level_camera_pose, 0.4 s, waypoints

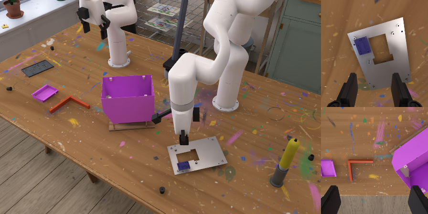R -267 576 1116, 0 100 0, 84 0 -55, 89. L 89 768 719, 10 99 3, 8 -3 100, 48. Camera 928, 0 66 75, 100 -1 0
R433644529500600500584500445089 L522692430510599503508497600048

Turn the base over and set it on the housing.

L524706423511599502481500598048
